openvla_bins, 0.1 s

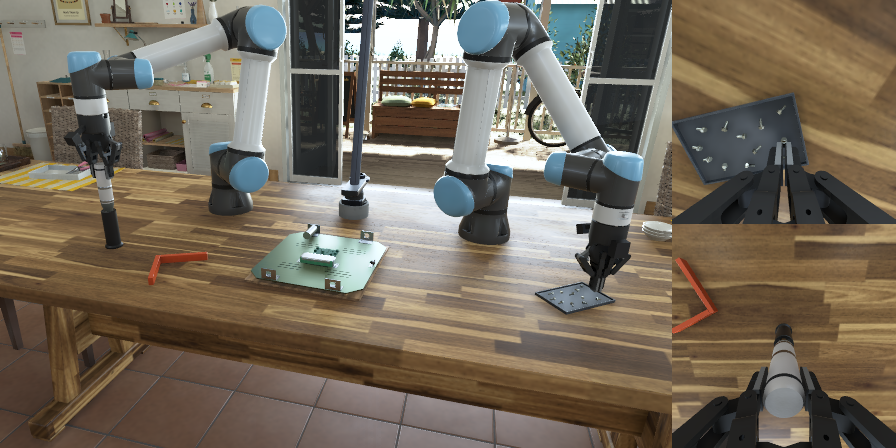R -627 -146 1327, -2 93 37, -96 -11 24, 35. L 605 132 1148, -1 93 36, 99 -5 14, 2. Camera 1338, 1 -93 -37

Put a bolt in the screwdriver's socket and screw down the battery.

128 117 123 128 128 128 68 118 125 130 132 120 138 0
